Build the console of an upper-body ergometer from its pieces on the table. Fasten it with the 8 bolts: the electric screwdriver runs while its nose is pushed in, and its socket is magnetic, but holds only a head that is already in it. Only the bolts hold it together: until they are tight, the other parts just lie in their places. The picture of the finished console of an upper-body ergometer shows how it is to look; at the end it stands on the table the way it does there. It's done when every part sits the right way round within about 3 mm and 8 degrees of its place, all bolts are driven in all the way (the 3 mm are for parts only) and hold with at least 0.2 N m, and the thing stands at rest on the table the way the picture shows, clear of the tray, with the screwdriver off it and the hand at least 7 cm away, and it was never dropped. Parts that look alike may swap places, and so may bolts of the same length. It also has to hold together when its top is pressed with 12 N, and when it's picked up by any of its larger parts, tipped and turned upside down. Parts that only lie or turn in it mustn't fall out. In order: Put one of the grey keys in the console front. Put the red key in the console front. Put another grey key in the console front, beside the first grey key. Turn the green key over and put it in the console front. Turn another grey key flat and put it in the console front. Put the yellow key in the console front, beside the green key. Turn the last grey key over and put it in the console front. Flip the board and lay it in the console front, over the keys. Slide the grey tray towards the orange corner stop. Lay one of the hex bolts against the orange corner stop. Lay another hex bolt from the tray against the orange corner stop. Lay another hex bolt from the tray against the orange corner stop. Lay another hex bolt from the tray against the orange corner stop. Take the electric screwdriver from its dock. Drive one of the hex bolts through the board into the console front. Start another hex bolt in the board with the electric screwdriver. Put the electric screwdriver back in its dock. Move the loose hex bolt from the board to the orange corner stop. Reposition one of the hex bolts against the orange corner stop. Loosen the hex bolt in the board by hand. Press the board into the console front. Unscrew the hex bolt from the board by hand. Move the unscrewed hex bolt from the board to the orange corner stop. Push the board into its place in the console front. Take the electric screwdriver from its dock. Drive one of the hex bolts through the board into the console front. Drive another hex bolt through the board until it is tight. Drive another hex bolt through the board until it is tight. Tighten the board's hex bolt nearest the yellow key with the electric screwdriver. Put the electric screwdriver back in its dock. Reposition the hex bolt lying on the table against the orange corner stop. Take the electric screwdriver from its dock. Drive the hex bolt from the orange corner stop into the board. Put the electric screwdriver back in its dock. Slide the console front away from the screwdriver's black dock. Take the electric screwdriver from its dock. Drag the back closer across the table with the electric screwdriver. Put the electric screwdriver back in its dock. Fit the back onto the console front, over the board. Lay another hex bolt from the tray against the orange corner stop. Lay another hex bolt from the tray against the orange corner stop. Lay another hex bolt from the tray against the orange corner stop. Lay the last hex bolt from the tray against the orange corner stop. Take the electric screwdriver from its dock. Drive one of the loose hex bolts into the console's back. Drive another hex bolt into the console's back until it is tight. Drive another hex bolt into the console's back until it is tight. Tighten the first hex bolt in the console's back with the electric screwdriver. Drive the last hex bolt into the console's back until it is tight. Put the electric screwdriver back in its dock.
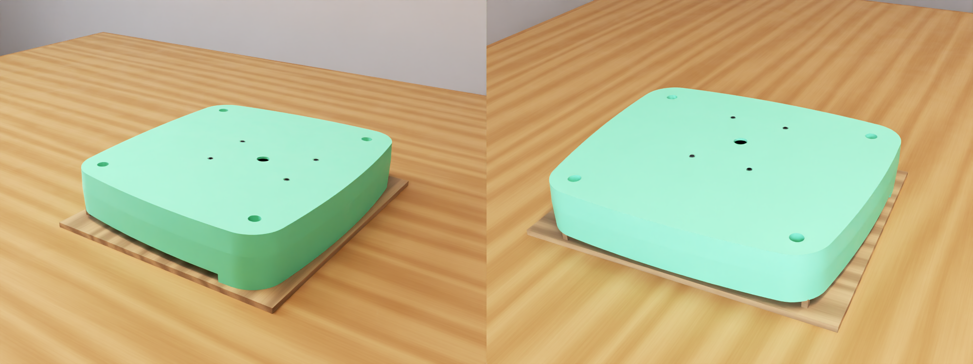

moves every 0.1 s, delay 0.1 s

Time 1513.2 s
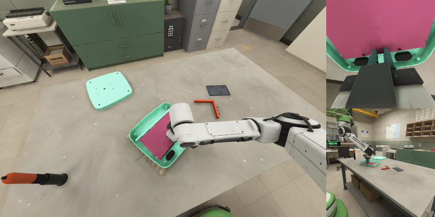C556 R513642300500600500567501575020e598583285 E480556

hold
R500501500
R500503500
R500504500
R500504501
R500504501
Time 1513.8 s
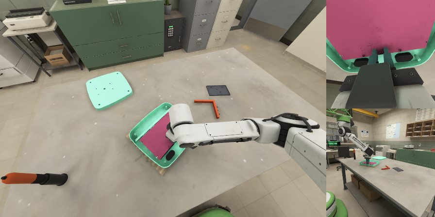C556 R513644300499600500567500575020e597584285 E480556

R500504500
R500500500
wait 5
R500500500500500500480
hold
hold
R500500499
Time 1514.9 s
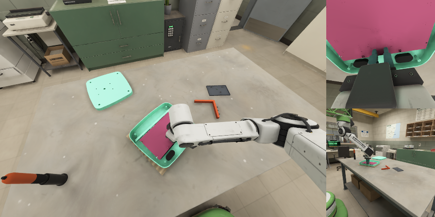C556 R513644300500600500567500574014e597584285 E480556

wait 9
R500499499
R500498499
hold
R500498498500501500500
hold
R500498497500502500500
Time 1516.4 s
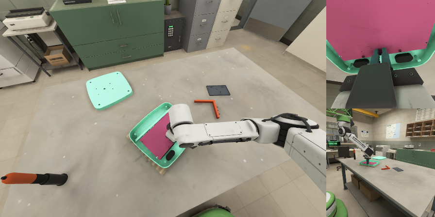C556 R513644300500600500567500574011e597584285 E480556

hold
hold
hold
hold
hold
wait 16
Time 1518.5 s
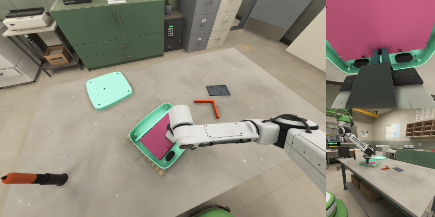C556 R513644299500600500568500573011e597584285 E480556

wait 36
R501498500
hold
R501499500
hold
hold
hold
hold
R500499500500500500515
R501499500500500500507
hold
hold
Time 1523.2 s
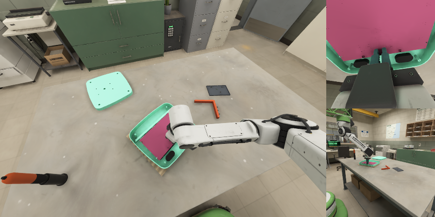C556 R513644299500600500568500573011e597584285 E480556

R500499500
hold
hold
hold
hold
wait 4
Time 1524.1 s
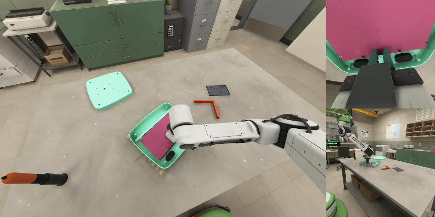C556 R513644299500600500568500573018e597584285 E480556

hold
R500493500
R500484500500500500540
R500480500500506500540
R501482500500514500540
R500487499499522500540
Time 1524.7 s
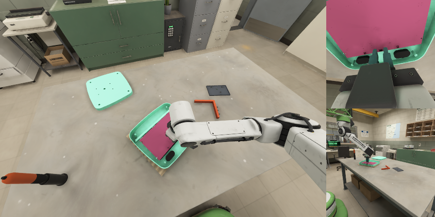C556 R513638299500600500572500569018e598583285 E480556

R500493499499527500540e499503498
R500496500500530500537e500499501
R500496501501530500500e501495504
R500496500500529500500e500496504
R500496500500528500500e501492506
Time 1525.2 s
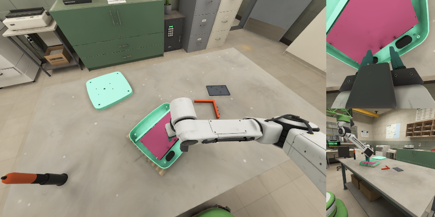C556 R513634299499600500596500526055e597585284 E480556

R500497499500523500500e501494505
R500498499500517500500
R500499499500510500500
R500499500
hold
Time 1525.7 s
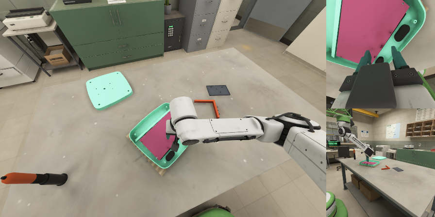C556 R513633299500600500600500495060e597583285 E480556

hold
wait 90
R497500500500500500464
R487501499
R474503498500501500500e476502513
R461504498e465493525
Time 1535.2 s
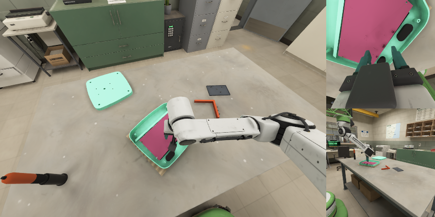C556 R508634299500600500600500494055e592584288 E480556

R452505498500502500500e456494526
R448505498
R449505497500502501500
R451505499500502501500e453504509
R454506500
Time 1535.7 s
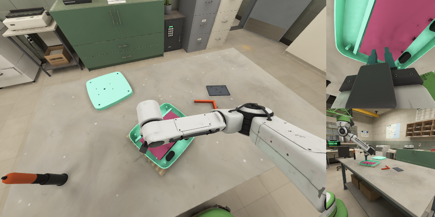C556 R482637298500600500600500491024e568585297 E480556

R464505500500501500500
R476502499
R489500500
R496500500
R500500500500500501500
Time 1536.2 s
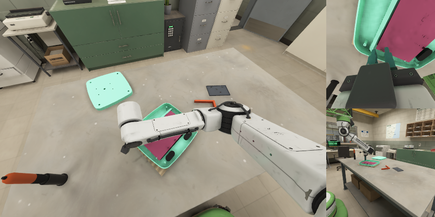C556 R471638298500600500599500490024e557585298 E480556

hold
hold
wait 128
R500500500500500500489
R500504500
R501509499
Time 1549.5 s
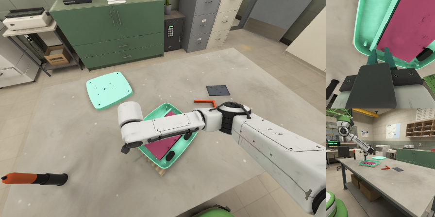C556 R471639298499600499600501490024e557585298 E480556

R501511498
R501509499e500501500
R500505499
hold
hold
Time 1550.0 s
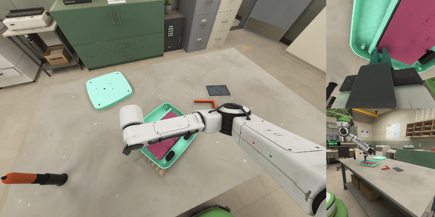C556 R471643298500600499599500490013e557586298 E480556

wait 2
R500500500
R500501500
R500502500
R500503500
R500504500
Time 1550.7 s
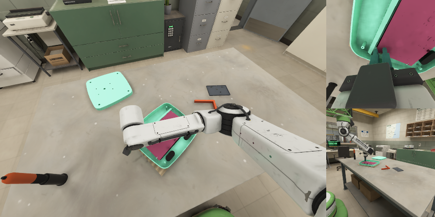C556 R471643298499600499600500490013e557586297 E480556

R500504499
R500503499
R500500500
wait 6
R500499499
R500498499
hold
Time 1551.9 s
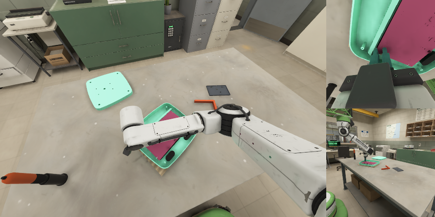C556 R471644297500600499599500490013e557587297 E480556

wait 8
R500500500500500500487
hold
hold
hold
hold
hold
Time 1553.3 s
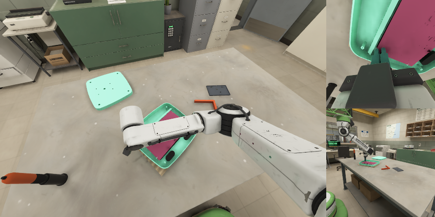C556 R471644297500600499600500490005e557587297 E480556

hold
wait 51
R500500500500497500500
R500500500500492500500
R500500500500489500500
R500500499501488500500
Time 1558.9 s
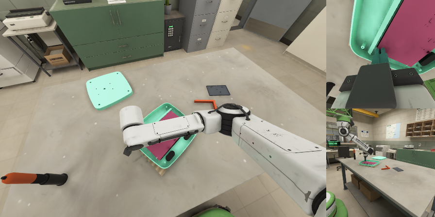C556 R471644297499600499600501497005e557586298 E480556

R500500499501488500500
R500500499500488500500
R500500499499491499500
hold
R500500499500499500500
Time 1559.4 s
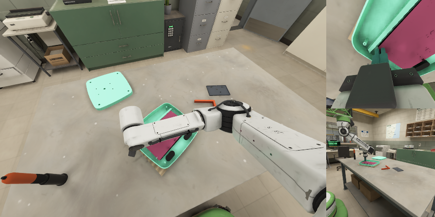C556 R471644297500600500599500516005e557583300 E480556

hold
hold
hold
hold
hold
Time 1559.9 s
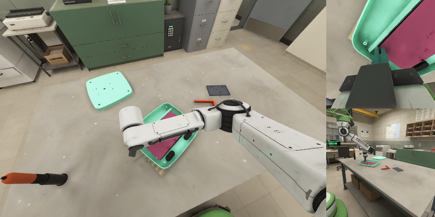C556 R471643297500600500599500516005e557583299 E480556

hold
R500500499500496500500
R499499499500491500500e499493505
R499500499500489500500
R499500499499488500500
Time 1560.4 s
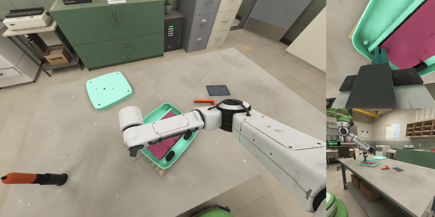C556 R471643297500600500598500522005e557582300 E480556

R499500499499488500500
R499500499500488500500
R500500499500492500500
hold
hold
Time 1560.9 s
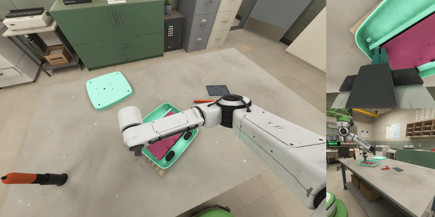C556 R470644297500600500591500540005e556580302 E480556

hold
hold
hold
hold
hold
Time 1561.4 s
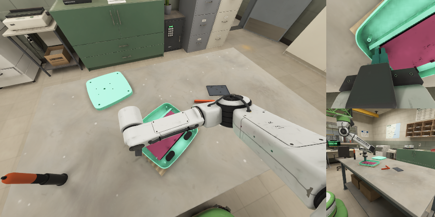C556 R470644297500600500591500541005e556579302 E480556

hold
hold
hold
hold
hold
hold
